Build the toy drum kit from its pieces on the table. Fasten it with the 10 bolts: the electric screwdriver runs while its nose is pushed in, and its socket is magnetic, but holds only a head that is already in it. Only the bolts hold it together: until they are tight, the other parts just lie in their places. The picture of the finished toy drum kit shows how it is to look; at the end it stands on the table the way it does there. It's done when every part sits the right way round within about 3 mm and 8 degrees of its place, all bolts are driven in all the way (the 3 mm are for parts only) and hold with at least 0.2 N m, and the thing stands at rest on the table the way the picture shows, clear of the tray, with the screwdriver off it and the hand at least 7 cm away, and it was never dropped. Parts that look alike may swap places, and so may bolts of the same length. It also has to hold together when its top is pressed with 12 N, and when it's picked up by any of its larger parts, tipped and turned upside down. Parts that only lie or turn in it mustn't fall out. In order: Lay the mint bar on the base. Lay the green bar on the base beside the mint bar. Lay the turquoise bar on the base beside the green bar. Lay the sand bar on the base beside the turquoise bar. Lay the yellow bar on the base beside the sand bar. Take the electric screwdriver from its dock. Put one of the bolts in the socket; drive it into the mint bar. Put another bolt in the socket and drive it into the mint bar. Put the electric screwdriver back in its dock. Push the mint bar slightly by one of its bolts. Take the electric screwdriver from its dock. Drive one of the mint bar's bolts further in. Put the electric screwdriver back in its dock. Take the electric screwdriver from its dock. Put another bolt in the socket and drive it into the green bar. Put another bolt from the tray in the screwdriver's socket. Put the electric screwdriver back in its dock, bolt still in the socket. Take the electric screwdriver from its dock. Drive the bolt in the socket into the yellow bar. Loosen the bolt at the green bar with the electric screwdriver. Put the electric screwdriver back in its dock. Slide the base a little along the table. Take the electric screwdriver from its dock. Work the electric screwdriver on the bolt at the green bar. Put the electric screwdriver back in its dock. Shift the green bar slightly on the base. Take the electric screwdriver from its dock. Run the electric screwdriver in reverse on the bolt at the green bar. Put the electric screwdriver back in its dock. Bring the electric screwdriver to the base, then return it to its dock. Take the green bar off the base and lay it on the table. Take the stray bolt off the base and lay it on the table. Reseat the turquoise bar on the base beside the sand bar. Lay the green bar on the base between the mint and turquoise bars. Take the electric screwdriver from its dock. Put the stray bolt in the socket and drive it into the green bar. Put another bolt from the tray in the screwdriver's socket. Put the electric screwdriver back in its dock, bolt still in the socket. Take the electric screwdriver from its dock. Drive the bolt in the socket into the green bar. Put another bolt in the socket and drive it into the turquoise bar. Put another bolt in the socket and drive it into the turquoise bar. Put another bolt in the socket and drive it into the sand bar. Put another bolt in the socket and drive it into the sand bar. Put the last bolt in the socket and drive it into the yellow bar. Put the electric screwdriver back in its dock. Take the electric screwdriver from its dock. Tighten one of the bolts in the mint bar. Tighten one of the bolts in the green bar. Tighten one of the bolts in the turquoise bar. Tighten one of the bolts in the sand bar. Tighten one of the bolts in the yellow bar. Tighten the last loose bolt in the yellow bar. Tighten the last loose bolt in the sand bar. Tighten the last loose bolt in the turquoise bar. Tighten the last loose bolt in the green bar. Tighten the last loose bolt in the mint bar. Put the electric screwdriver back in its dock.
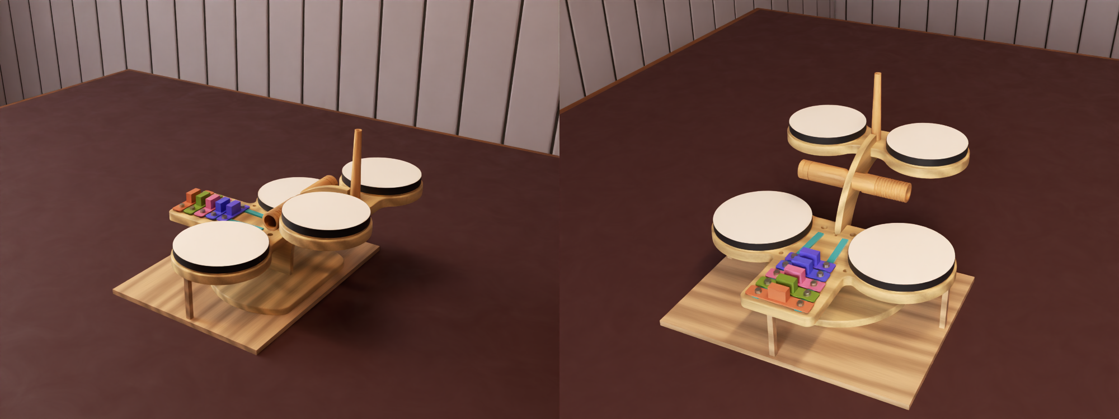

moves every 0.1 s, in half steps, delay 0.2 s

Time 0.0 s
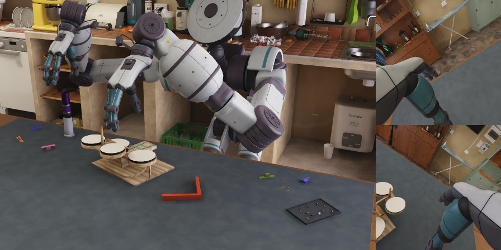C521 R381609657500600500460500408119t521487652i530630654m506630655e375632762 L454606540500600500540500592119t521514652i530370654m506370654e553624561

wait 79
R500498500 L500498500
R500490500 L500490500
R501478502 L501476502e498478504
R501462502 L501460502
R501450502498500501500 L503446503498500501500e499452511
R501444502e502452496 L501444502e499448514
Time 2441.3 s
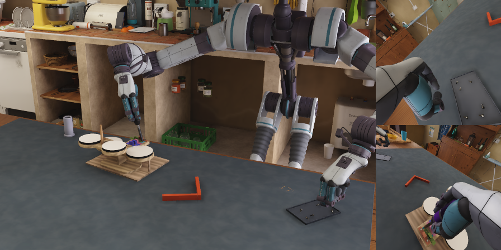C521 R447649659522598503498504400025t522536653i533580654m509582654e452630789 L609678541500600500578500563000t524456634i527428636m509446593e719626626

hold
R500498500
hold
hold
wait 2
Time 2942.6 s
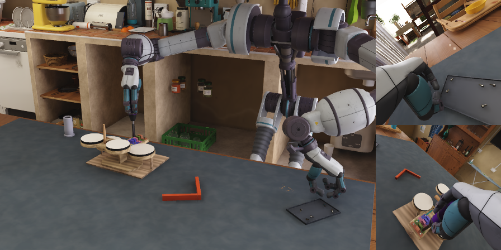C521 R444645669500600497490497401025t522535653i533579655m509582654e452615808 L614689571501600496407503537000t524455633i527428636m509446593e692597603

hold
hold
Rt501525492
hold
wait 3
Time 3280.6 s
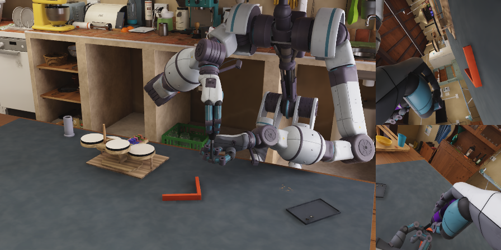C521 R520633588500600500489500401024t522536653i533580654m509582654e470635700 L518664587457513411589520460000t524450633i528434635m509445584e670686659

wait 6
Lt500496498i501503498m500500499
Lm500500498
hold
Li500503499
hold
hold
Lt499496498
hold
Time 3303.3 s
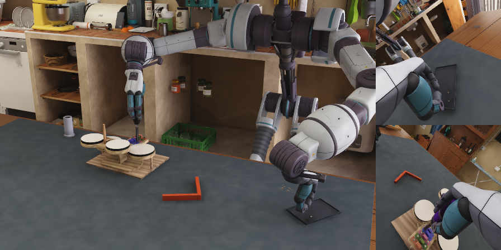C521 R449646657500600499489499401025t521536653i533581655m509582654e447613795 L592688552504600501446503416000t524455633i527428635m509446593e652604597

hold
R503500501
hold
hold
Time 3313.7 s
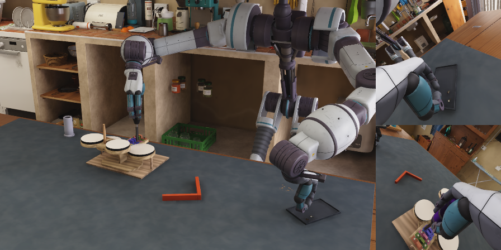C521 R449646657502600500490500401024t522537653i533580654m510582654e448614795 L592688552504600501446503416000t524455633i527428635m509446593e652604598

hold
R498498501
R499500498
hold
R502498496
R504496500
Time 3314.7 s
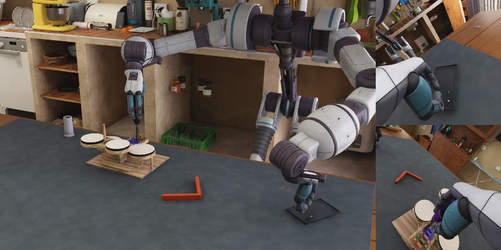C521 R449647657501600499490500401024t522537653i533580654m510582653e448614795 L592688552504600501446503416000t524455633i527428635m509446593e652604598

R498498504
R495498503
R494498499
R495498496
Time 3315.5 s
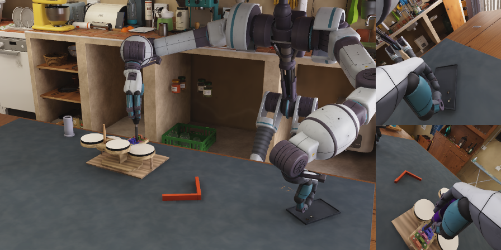C521 R448647657502600500490500401024t522536653i533580654m510582653e448614795 L592688552504600501446503416000t524455633i527428635m509446593e652604598

R506498501
R504498502
R503498505
hold
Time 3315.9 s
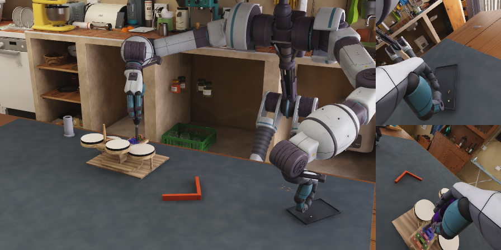C521 R449647657501600500490500401024t522536653i533580654m510582653e448614795 L592688552504600501446503416000t524455633i527428635m509446593e652604598

R500498504
Rm499484494
R497498502
hold
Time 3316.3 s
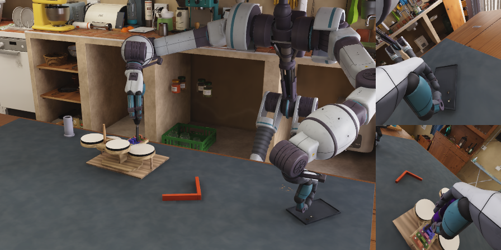C521 R449647658501600500490500401024t522536653i533580654m509582653e448613796 L592688552504600501446503416000t524455633i527428635m509446593e652604598

R497498499
R500498496
Rt501527490
hold
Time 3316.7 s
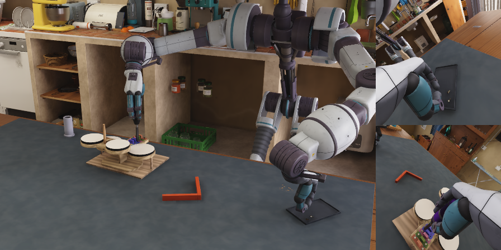C521 R449647658502600500490500401024t522537653i533580654m509582654e448613796 L592688552504600501446503416000t524455633i527428635m509446593e652604598

R503498501
hold
hold
hold
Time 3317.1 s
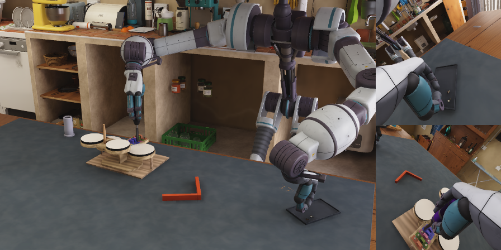C521 R449647658502600500490500401024t522537652i533580654m509582654e448613796 L592688552504600501446503416000t524455633i527428635m509446593e652604598

Rt502528490
Rm499483493
hold
hold
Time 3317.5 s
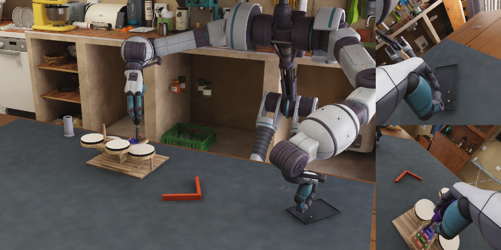C521 R449647658501600500490500401024t522537652i533581654m509582654e448613796 L592688552504600501446503416000t524455633i527428635m509446593e652604598

hold
R501500502501500502500
hold
R500498500
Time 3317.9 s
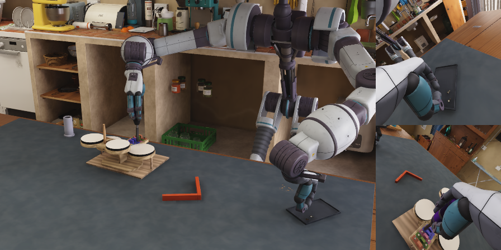C521 R449647658501600500490500401024t522537652i533581654m509582654e448613796 L592688552504600501446503416000t524455633i527428635m509446593e652604598

hold
R500498500
hold
Rt501527490
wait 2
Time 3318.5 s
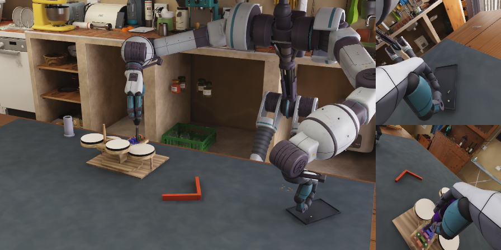C521 R449647658501600500490500401024t522537652i533581654m509582654e448613796 L592688552504600501446503416000t524455633i527428635m509446593e652604598

Rt501528490
hold
hold
R500500500498502501500
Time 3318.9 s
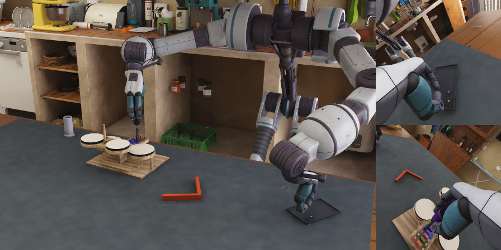C521 R449647658501600500490500401024t522537652i533580654m509582654e448613796 L592688552504600501446503416000t524455633i527428635m509446593e652604598

hold
hold
R500498500
hold
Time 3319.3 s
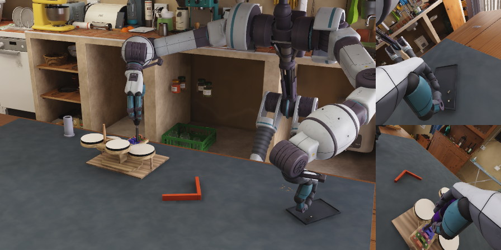C521 R449648658500600499489499401024t522537652i533580654m509582654e448613796 L592688552504600501446503416000t524455633i527428635m509446593e652604598

hold
hold
hold
hold
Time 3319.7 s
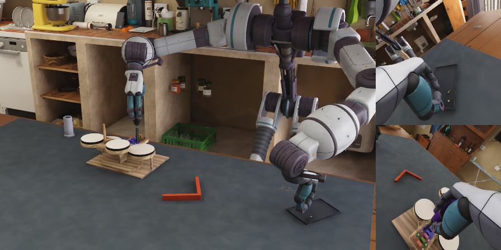C521 R449648658500600499489499401024t522537652i533580654m509582654e448613796 L592688552504600501446503416000t524455633i527428635m509446593e652604598

hold
hold
hold
hold
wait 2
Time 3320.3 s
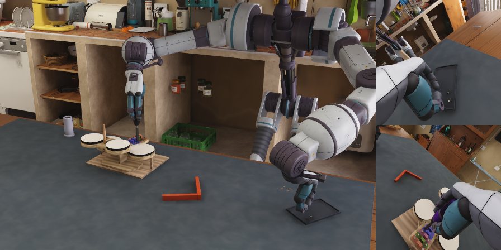C521 R449648658500600499489499401024t522537652i533580654m509582654e448613796 L592688552504600501446503416000t524455633i527428635m509446593e652604598

hold
hold
hold
hold
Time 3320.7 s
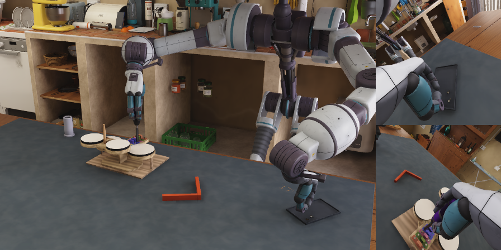C521 R449648658500600499489499401024t522537652i533580654m509582654e448613796 L592688552504600501446503416000t524455633i527428635m509446593e652604598

hold
R502500499
hold
R500498500
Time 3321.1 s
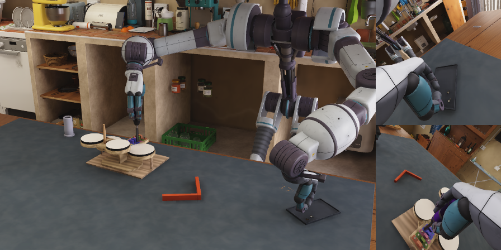C521 R449648658500600499489499401024t522537652i533580654m509582654e448613796 L592688552504600501446503416000t524455633i527428635m509446593e652604598

R499496498
R502498499
hold
R504498502
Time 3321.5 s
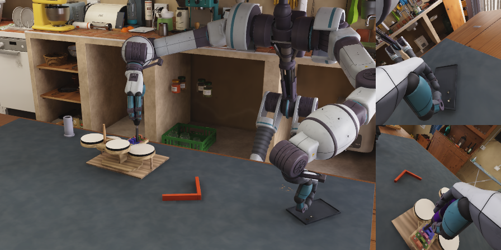C521 R449648657500600499489499401024t522537652i533580654m509582654e448614796 L592688552504600501446503416000t524455633i527428635m509446593e652604598

hold
R500498504
R498498504
R497500502
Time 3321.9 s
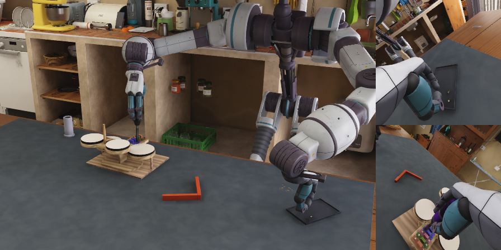C521 R449648658500600499489499401024t521537652i533580654m509582654e448613796 L592688552504600501446503416000t524455633i527428635m509446593e652604598

R497500499
R497498499
R498498497
hold
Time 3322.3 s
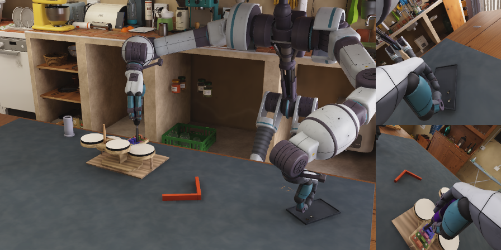C521 R449648658500600499489499401024t521537652i533580654m509582654e448613797 L592688552504600501446503416000t524455633i527428635m509446593e652604598

R501498497
R503498498
hold
R503498501
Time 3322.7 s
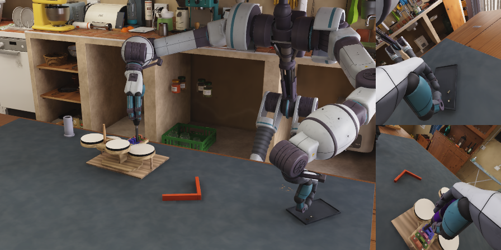C521 R449648657501600499489500401024t521537652i533580654m509582654e448614796 L592688552504600501446503416000t524455633i527428635m509446593e652604598

hold
R501498502
hold
hold
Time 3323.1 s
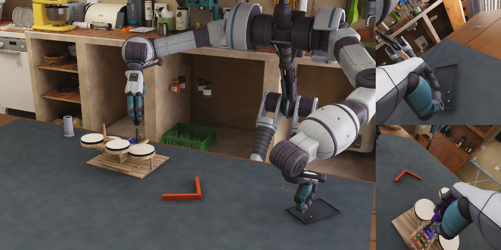C521 R449648657500600499489500401024t521537652i533580654m509582654e448614796 L592688552504600501446503416000t524455633i527428635m509446593e652604598

hold
hold
hold
hold
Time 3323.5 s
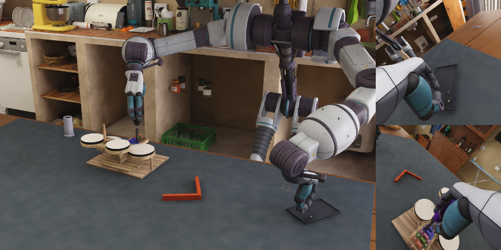C521 R449648657500600499489499401024t521537652i533580654m509582654e448613796 L592688552504600501446503416000t524455633i527428635m509446593e652604598

hold
hold
hold
hold
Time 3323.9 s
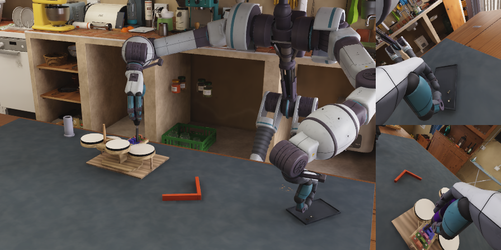C521 R449648657500600499489499401024t521537652i533580654m509582654e448613796 L592688552504600501446503416000t524455633i527428635m509446593e652604598

Rt502527491
hold
hold
hold
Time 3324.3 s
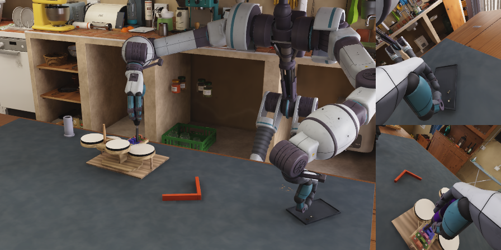C521 R449648657500600499489499401024t522537652i533580654m509582654e448613796 L592688552504600501446503416000t524455633i527428635m509446593e652604598

hold
hold
hold
hold
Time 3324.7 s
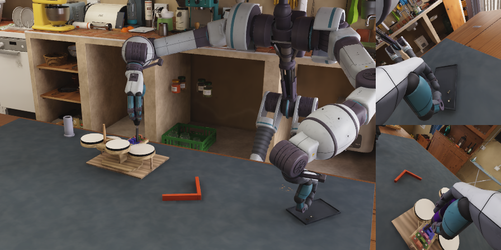C521 R449648657500600499489499401024t522537652i533580654m509582654e448613796 L592688552504600501446503416000t524455633i527428635m509446593e652604598

hold
hold
hold
hold
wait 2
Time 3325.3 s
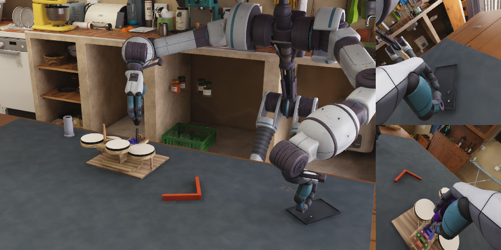C521 R449648657500600499489499401024t522537652i533580654m509582654e448613796 L592688552504600501446503416000t524455633i527428635m509446593e652604598

hold
hold
hold
hold
hold
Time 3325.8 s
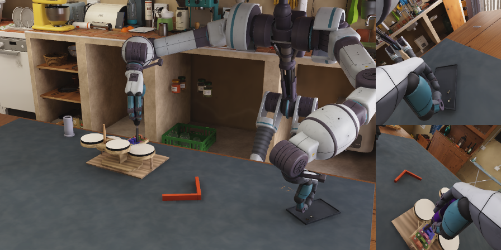C521 R449648657500600499489499401024t522537652i533580654m509582654e448613796 L592688552504600501446503416000t524455633i527428635m509446593e652604598

hold
hold
hold
hold
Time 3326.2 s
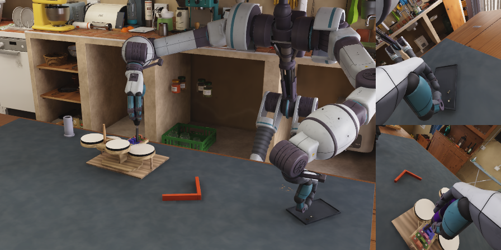C521 R449648657500600499489499401024t522537652i533580654m509582654e448613796 L592688552504600501446503416000t524455633i527428635m509446593e652604598

hold
hold
hold
hold
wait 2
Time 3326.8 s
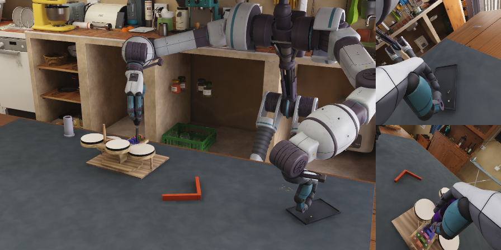C521 R449648657500600499489499401024t522537652i533580654m509582654e448613796 L592688552504600501446503416000t524455633i527428635m509446593e652604598

hold
hold
hold
hold
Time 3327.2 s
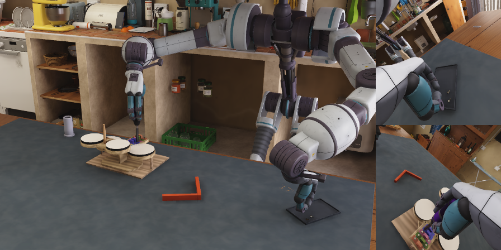C521 R449648657500600499489499401024t522537652i533580654m509582654e448613796 L592688552504600501446503416000t524455633i527428635m509446593e652604598

hold
hold
hold
hold
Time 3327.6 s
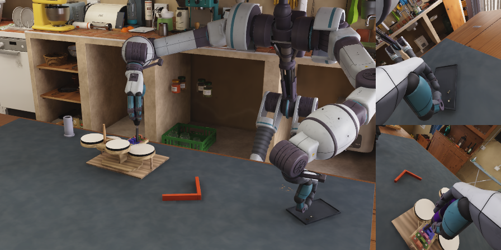C521 R449648657500600499489499401024t522537652i533580654m509582654e448613796 L592688552504600501446503416000t524455633i527428635m509446593e652604598

hold
hold
hold
hold
